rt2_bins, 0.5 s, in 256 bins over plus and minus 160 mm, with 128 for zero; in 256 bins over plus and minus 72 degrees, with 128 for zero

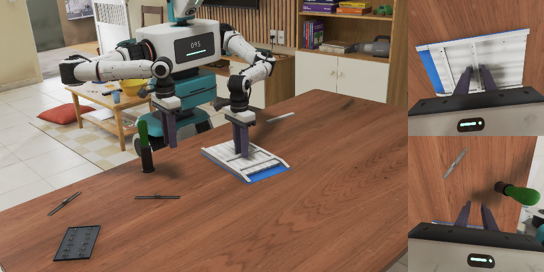R 390 -330 128, 0 0 -100, -99 17 0, 32. L 479 -85 31, 0 0 -100, -99 16 0, 32. Base. Camera 1553 -1097 722, -73 57 -39, 64 77 -7

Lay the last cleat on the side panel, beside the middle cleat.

0 128 128 128 128 128 128 192 116 158 159 128 128 99 180 128 128 128
